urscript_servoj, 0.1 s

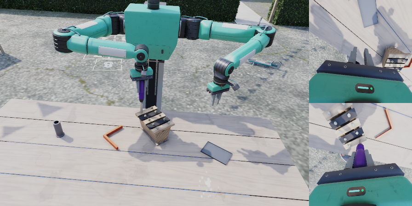R joints 93 24 -96 117 -90 84 68, 449 -21 1039, 0 0 -100, 42 -91 0, 28. L joints 103 71 -113 119 -91 79 -103, 481 372 1012, -1 0 -100, 50 -86 0, 22. Torso joints 709. Base. Camera 1412 95 1659, -81 -4 -59, -7 100 4
servoj([1.6201, 0.4121, -1.6788, 2.0385, -1.5771, 1.4716, 1.1945]) # right
rq_move(190) # right
servoj([1.7960, 1.2415, -1.9648, 2.0709, -1.5928, 1.3769, -1.7982]) # left
rq_move(203) # left
set_torso([0.709])
set_base([0.000, 0.000, 0.0000])

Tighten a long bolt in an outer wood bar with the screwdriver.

servoj([1.6135, 0.4134, -1.6842, 2.0388, -1.5874, 1.4648, 1.1953]) # right
rq_move(254) # right
servoj([1.7962, 1.2411, -1.9646, 2.0700, -1.5919, 1.3773, -1.7987]) # left
rq_move(202) # left
